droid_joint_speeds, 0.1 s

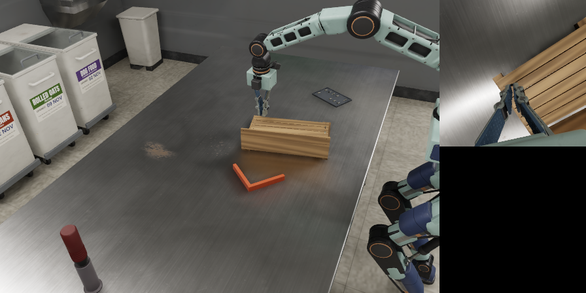R joints -12 60 -14 57 8 63 97, 685 35 69, 1 -9 -100, -99 11 -2, 6. Torso joints 306. Base. Camera 193 1237 859, 41 -70 -59, -88 -46 -6

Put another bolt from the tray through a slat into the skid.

[-0.30, 0.42, -0.18, -0.66, -0.26, 0.32, 0.23, 1.00, 0.000, 0.000, 0.000, 0.00]
